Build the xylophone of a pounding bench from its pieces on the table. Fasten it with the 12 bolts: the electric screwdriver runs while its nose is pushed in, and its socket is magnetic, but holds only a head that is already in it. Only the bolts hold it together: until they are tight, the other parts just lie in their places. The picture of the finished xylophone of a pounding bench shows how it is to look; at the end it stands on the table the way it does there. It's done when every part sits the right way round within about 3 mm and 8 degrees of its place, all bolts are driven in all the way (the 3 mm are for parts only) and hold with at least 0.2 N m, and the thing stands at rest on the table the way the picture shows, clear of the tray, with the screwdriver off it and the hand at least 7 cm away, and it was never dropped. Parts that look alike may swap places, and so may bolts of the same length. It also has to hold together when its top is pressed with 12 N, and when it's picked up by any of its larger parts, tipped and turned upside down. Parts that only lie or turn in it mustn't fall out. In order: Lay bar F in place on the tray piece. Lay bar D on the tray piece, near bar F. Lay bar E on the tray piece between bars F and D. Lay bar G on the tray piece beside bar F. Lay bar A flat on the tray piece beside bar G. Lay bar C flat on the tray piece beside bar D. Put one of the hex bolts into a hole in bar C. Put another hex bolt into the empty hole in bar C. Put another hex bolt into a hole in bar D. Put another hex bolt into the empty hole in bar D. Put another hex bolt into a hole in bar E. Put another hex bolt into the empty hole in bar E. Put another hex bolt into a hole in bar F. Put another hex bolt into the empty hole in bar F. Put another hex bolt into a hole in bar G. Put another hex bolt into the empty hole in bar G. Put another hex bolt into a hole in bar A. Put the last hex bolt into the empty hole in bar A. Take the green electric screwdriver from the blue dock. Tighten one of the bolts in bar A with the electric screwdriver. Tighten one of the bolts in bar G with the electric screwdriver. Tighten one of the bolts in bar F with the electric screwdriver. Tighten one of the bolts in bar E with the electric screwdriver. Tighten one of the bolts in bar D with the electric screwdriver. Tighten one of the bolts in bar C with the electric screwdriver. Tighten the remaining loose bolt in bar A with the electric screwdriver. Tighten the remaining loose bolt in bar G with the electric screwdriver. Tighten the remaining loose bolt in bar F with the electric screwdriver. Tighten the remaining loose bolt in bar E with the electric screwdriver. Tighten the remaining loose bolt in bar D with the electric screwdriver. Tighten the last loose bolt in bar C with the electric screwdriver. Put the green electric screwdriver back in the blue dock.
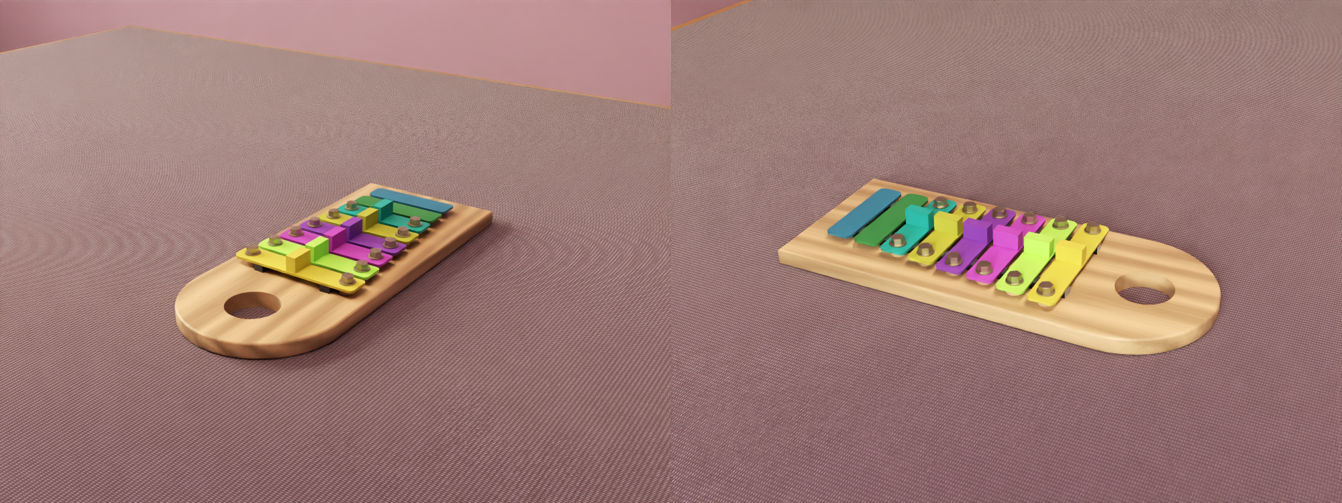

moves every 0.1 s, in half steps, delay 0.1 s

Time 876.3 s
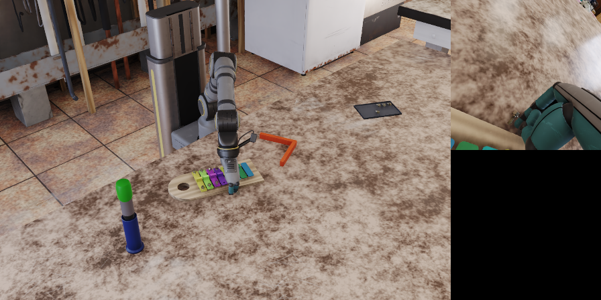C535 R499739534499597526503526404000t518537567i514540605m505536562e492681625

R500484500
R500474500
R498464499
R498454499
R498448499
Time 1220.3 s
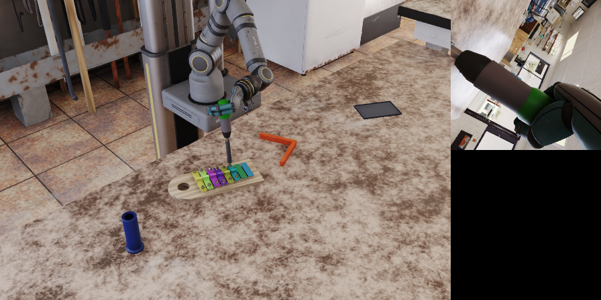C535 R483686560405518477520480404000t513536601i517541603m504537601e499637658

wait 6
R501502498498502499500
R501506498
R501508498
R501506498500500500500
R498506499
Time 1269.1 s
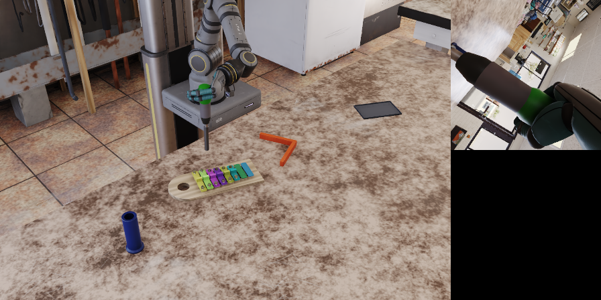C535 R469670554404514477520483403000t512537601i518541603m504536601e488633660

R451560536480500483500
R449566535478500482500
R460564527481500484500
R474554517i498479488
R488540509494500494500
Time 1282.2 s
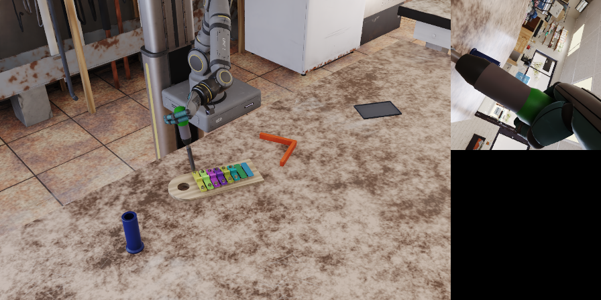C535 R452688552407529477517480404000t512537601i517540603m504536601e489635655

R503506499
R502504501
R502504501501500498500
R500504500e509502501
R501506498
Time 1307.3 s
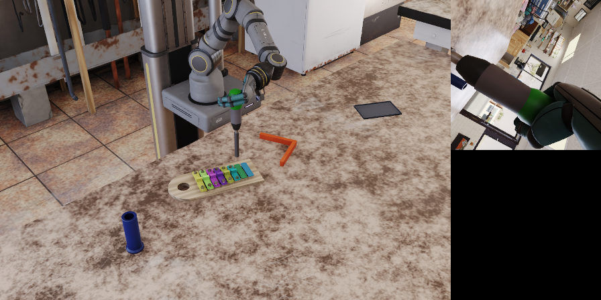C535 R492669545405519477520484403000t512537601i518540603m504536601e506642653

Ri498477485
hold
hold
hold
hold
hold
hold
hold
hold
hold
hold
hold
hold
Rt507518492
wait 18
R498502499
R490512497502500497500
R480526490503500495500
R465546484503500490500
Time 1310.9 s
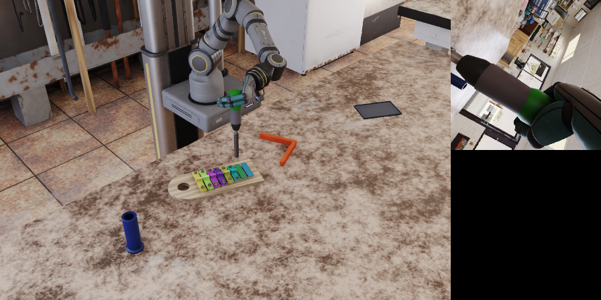C535 R491670544405519477520484403000t512536601i518540603m504536601e506642653

R456560481505500487500
R454566479505500487500
R463562485506500490500
R478550489
R489536496
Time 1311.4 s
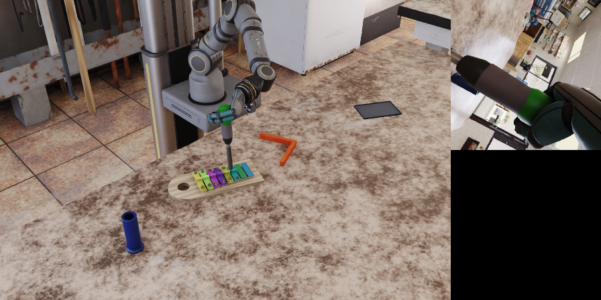C535 R483683541406526478518486403000t512536601i518540603m504536601e507645649

R497524498
R500514500
R500508500
R500502500499500497500
hold
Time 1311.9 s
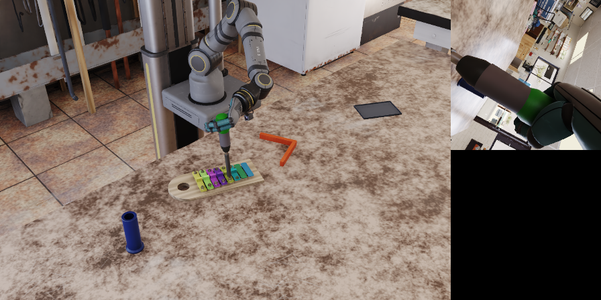C535 R482687540406527478518486403000t512536601i518540603m504536601e508646648

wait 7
R500500500
R500502500
R500506500
R500506500
R500506500
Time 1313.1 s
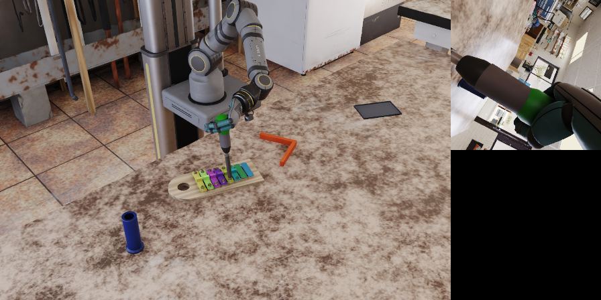C535 R482688540406528478518486403000t512536601i518540603m504536601e508646648

R500506500
R500506500
R500506500
R500508500
R500510500
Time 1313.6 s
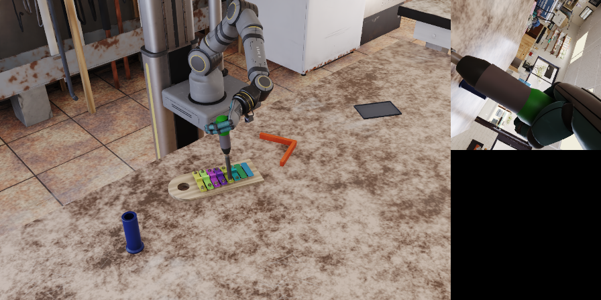C535 R482689540406528478518486403000t512536601i518540603m504536601e509646647

R501512498
hold
R503508499
hold
hold
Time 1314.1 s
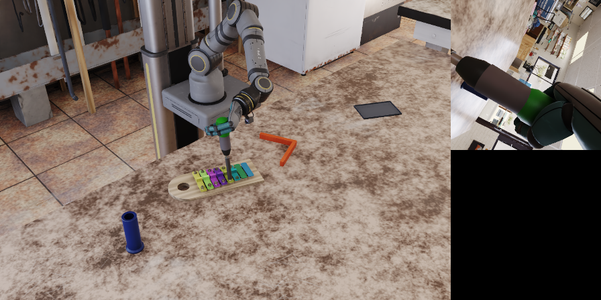C535 R483690540407528478518486403000t512536601i517540603m504536601e509647647

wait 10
R501500498
R503498499
R507498504499500506500
R514500508497500510500
R516502508496500511500
R518506506496500511500
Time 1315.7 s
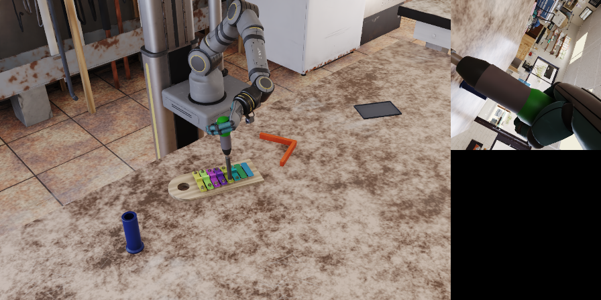C535 R484690541406526478519485403000t512536601i517540603m504536601e510647648

R518506506497500510500
R518506506497500510500
R510506503
R503506499
hold
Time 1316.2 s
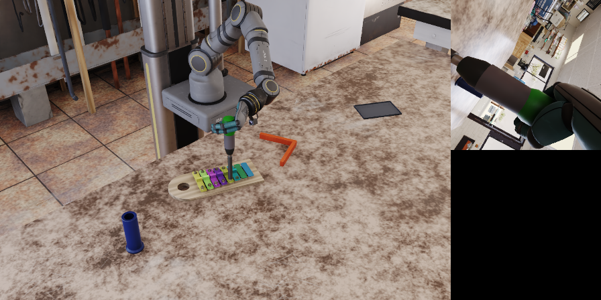C535 R487690543405520477520484403000t512536601i517540603m504536601e512648648

hold
hold
hold
hold
hold
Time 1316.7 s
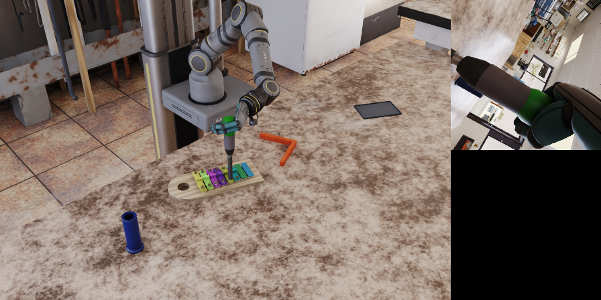C535 R487690543405520477520484403000t512536601i517540603m504536601e512648648

hold
hold
hold
R498504499500500500500
hold
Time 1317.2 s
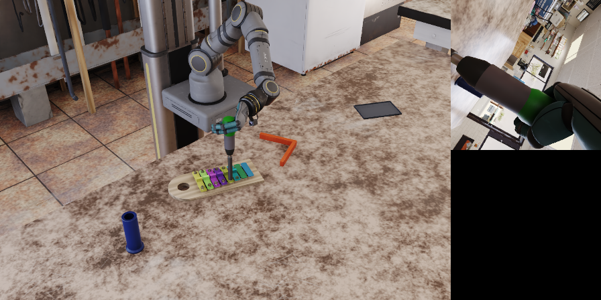C535 R487690542405520477520484403000t512536601i517540603m504536601e512648648

hold
hold
hold
R499506497
R499510497
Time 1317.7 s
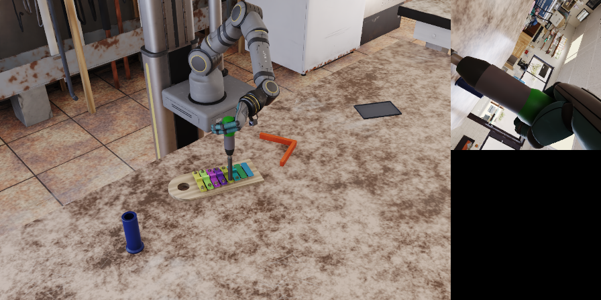C535 R487690543405520477519484403000t512536601i517540603m504536601e512648648

hold
R498510499
R498510499
R499512497
R501510498
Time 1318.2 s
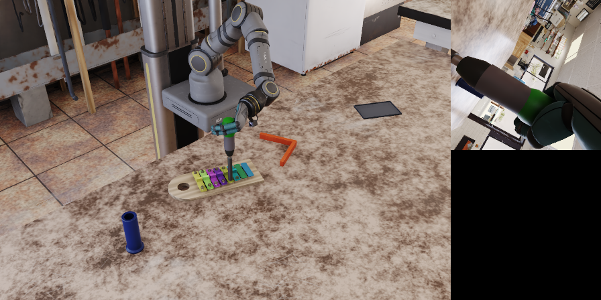C535 R486691543405521477519483403000t512536601i517540603m504536601e513649648

hold
hold
hold
hold
hold
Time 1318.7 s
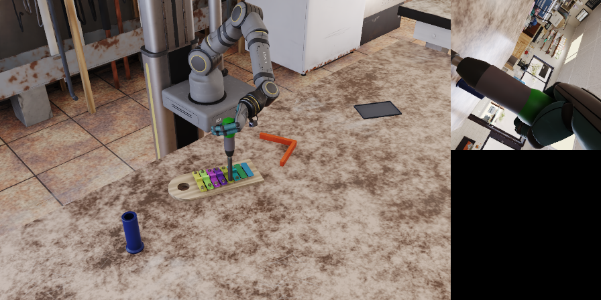C535 R486691542405521477520483403000t512536601i517540603m504536601e513649648

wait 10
Ri498477484
R499508497
R499510497
Rt507518492
hold
hold
Ri498478485
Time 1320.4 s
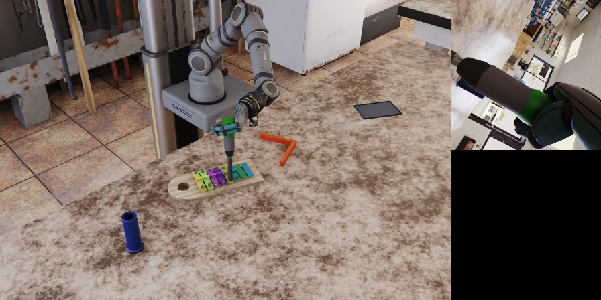C535 R486691543405521477519483403000t512536601i517540602m504536601e513649648

hold
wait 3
R501506498
R499444497
R499356497
R497334498
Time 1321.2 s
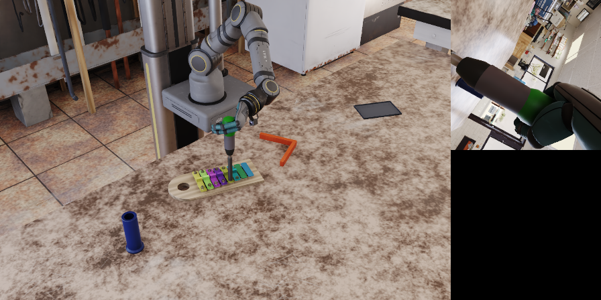C535 R487684542405521477520484403000t512536601i518540602m504536601e510646649

R495378501
R497444501
hold
hold
hold
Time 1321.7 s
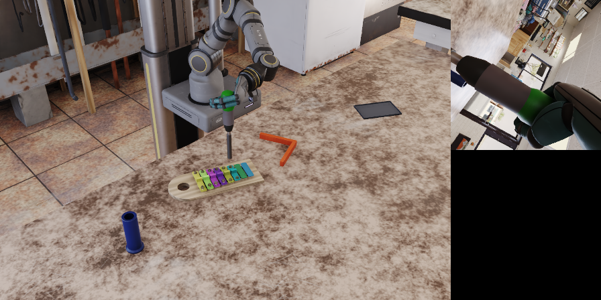C535 R486669542405520477520484403000t512536601i518540602m504536601e505642652

R500500500500500500500
hold
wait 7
R498500499
R492508498501500498500
R486520496500500496500
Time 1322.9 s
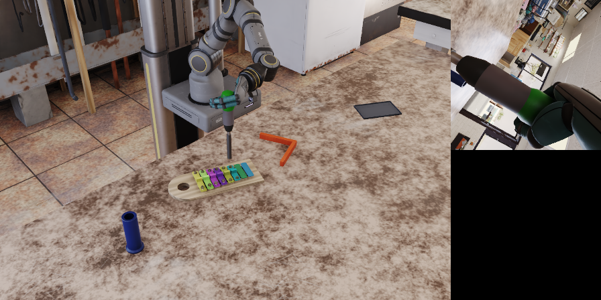C535 R486669542405519477520484403000t512536601i518540602m504536601e505642652

R473540491501500494500
R463556487501500491500i498478486
R459566487502500489500
R462564489502500489500
R476554493
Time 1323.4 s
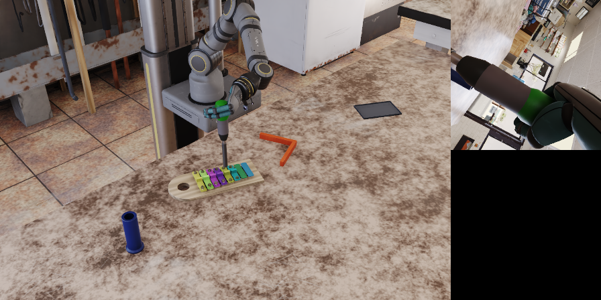C535 R480679540405524478519483403000t512536601i518540603m504536601e506644649

R486540496
R496528500
R498518499
R500510500
hold
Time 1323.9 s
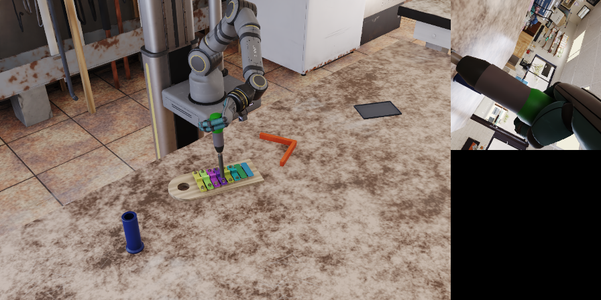C535 R478686540406525478519483403000t512536601i518540603m504536601e508646648

hold
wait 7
R500500500
R500502500
R500506500
R501506498
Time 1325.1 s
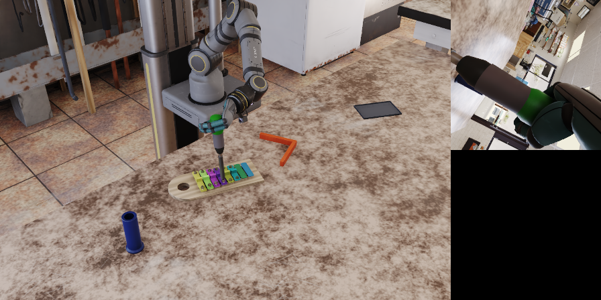C535 R478687540406526478519484403000t512536601i518540603m504536601e508646647

R501506498
R501506498
R500506500
R500506500
R499508502
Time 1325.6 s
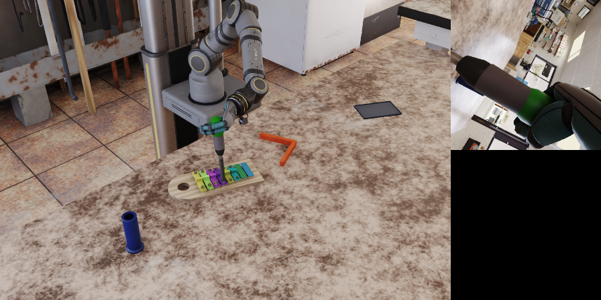C535 R478689539406526478519484403000t512536601i518540603m504536601e509647647

R500508500
R500506500
hold
hold
R500504500
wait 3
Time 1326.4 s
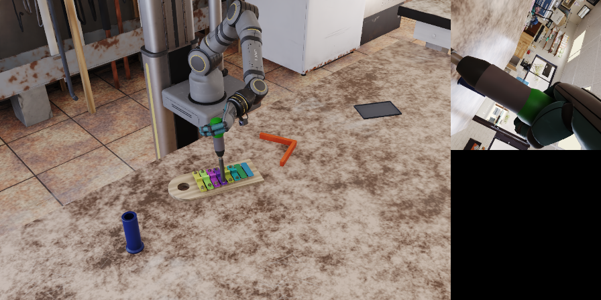C535 R478690540406526478518483403000t512536601i518540603m504536601e509647647

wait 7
R501502498
hold
R503502499
R505504499500500504500
R510506499
R513508501499500509500
R516508500499500509500
R518508501498500511500
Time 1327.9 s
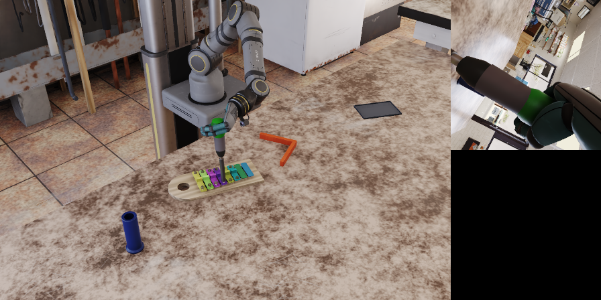C535 R479690540406524478519483403000t512536601i518540603m504536601e510647647

R516506500499498509500
R508506498
R502506497501500503500
Ri498477485
hold
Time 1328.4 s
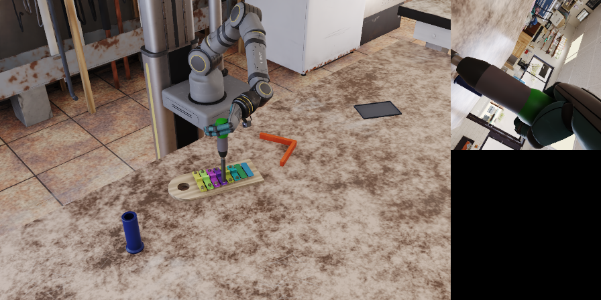C535 R482690540405521477520484403000t512536601i517540603m504536601e511649647

R498506499
hold
hold
hold
hold
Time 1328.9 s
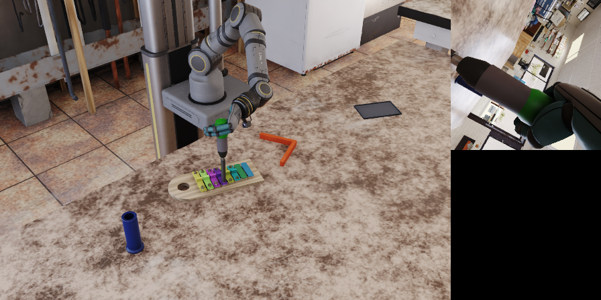C535 R481690540405521477519484403000t512536601i517540603m504536601e511649646

hold
hold
hold
hold
hold
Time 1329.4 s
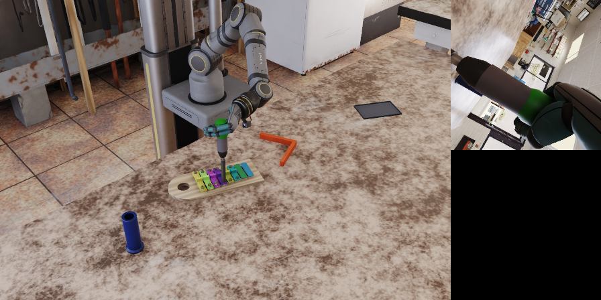C535 R481690540405521477519484403000t512536601i517540603m504536601e512649646

hold
R501508498
R501512498
R501514498
R499514497
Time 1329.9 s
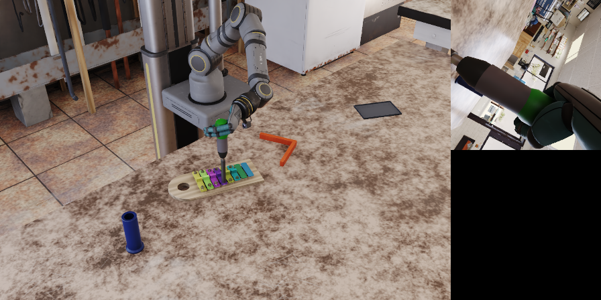C535 R482691540405521477519484403000t512536601i517540603m504536601e512649646

hold
R499512497
R501512498
hold
hold
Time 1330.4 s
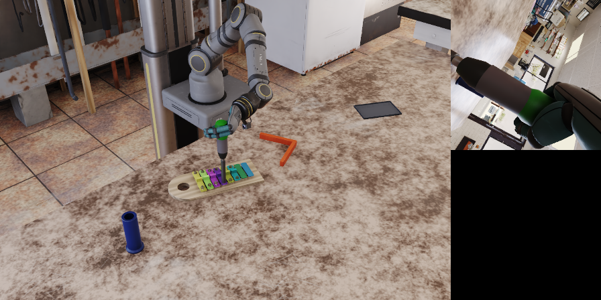C535 R481691540405521477520483403000t512536601i517540603m504536601e512649646

hold
hold
hold
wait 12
R501476498
R501392498
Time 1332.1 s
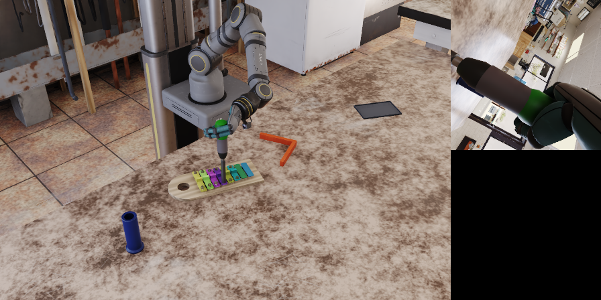C535 R482691540405522477519484403000t512536601i517540603m504536601e512649646

R500338500
R495356504
R495418504
R497470501
hold
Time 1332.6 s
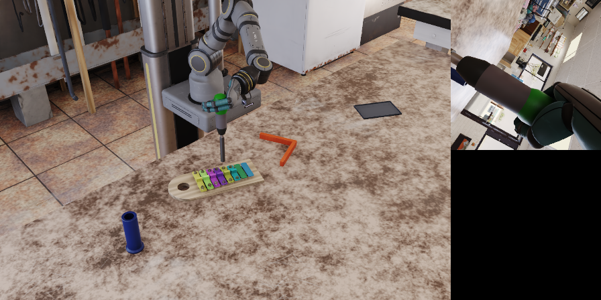C535 R481670540405520477520484403000t512536601i517540603m504536601e505642651

hold
hold
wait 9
R498500499
R490508497500500496500
R478522494501500491500
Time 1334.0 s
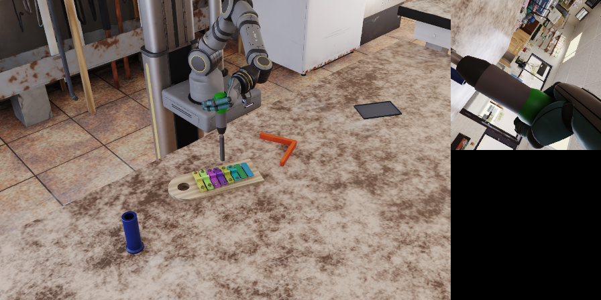C535 R481669540405520477520484403000t512536601i517540603m504536601e505642651

R458542489502500485500
R443558487502500480500
R438568486502500480500
R446566489501500482500
R464556495501500487500
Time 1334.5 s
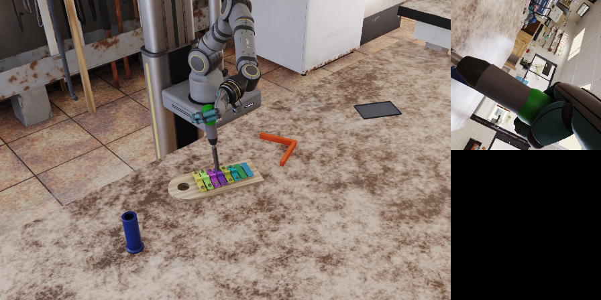C535 R471681537407530478518483403000t512536601i517540603m504536601e504643647

R480544498
R493530500501498494500
R500518500
R500510500
hold
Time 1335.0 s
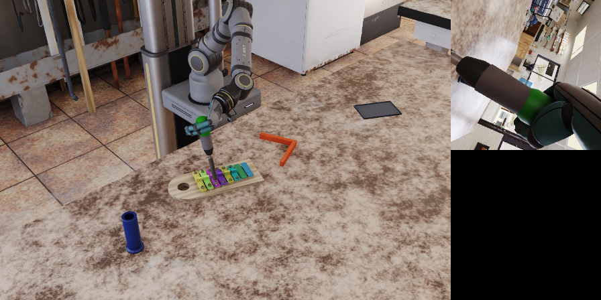C535 R469688537409534477518482403000t512536601i517540603m504536601e505644646

R500500500
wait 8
R500502500
R501506498
R501508498
R501508498
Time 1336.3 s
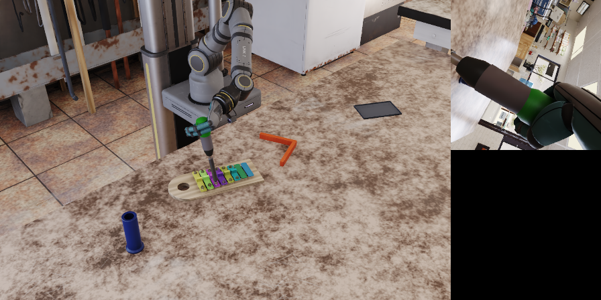C535 R469689537409534477518483403000t512536601i517540603m504536601e505645646

R500506500
R500506500
R500506500
R502506501
R503510499
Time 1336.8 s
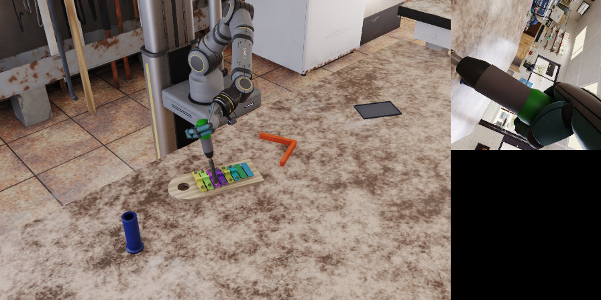C535 R469690537409534477518482403000t512536601i517540603m504536601e505645645

R503510499
R503510499
hold
hold
hold
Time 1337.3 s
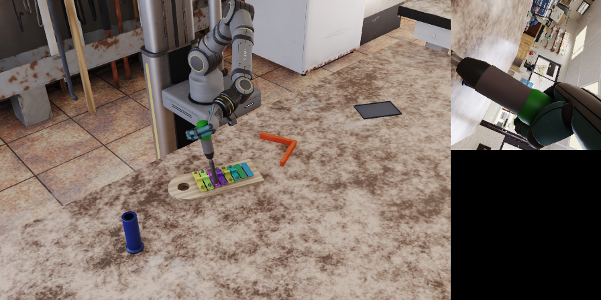C535 R469691537409535477518482403000t512536601i517540603m504536601e506645645

hold
hold
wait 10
R504502500501502503500
R512502500500502507500
R522502499499500513500
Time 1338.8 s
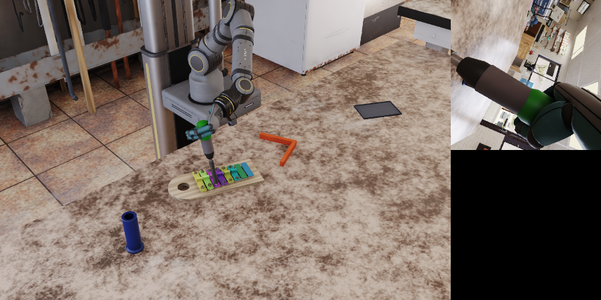C535 R469691537409534478517482403000t512536601i517540603m504536601e506645645

R524504498499500513500
R523506500499500513500
R522508499500500512500
R522508499500500512500
R514508499501500510500
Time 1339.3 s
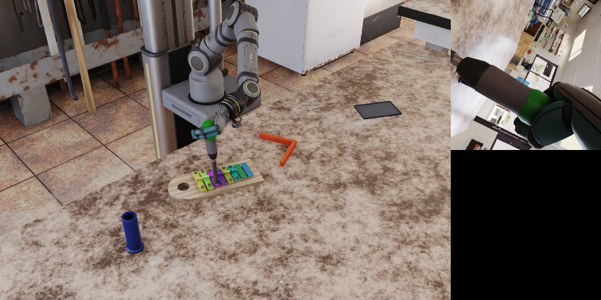C535 R474691537406526478519483403000t512536601i517540603m504536601e509648645

hold
R507508500500500507500
R512506500499500509500
R512506500
R507506500499500506500
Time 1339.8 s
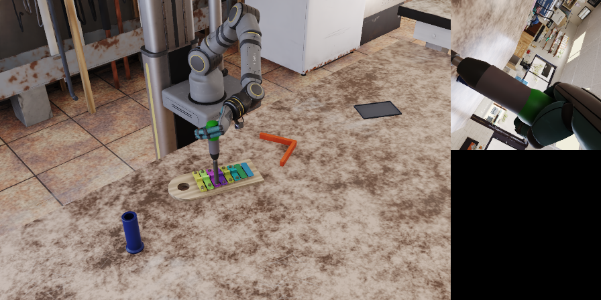C535 R476691538405523477519484403000t512536601i517540603m504536601e510649645

hold
hold
hold
hold
hold
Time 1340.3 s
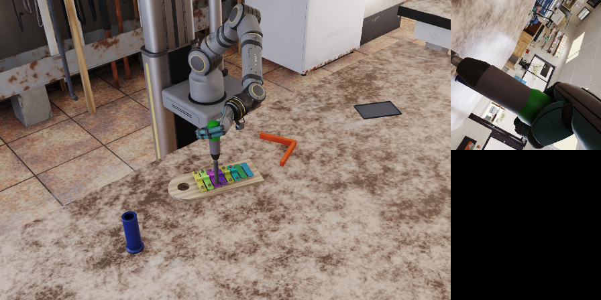C535 R476691538405522477519483403000t512536601i517540603m504536601e511649645

hold
hold
hold
hold
hold
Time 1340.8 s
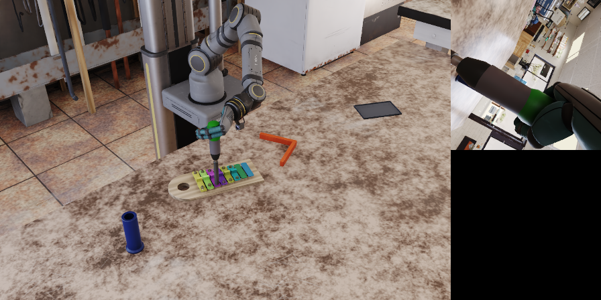C535 R476691538405522477519484403000t512536601i517540603m504536601e511649645

hold
hold
hold
hold
hold
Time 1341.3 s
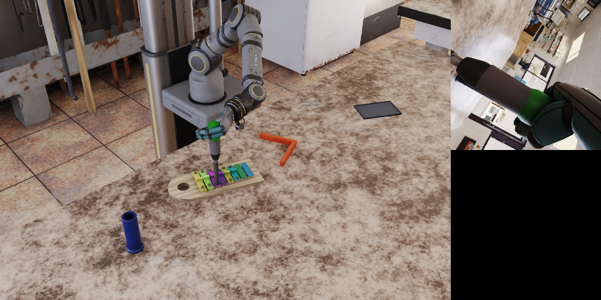C535 R476691537405522477520484403000t512536601i517540603m504536601e511649645

hold
hold
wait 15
R501506498
R501510498
R501512498
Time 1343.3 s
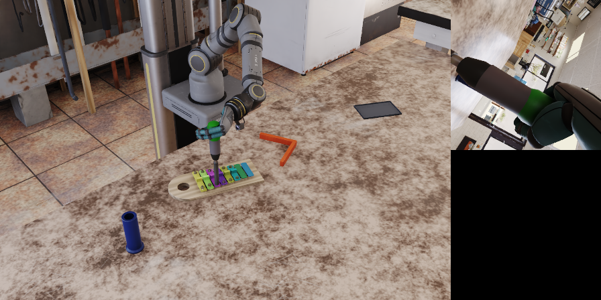C535 R476691538405522477519484403000t512536601i517540603m504536601e511649645

R500512500
hold
R500510500
R501510498
hold
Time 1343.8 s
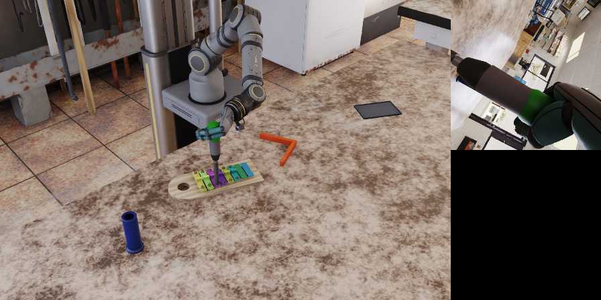C535 R476691538405522477519483403000t512536601i517540603m504536601e511649645

hold
hold
hold
R501510498
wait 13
R501490498
R499408497
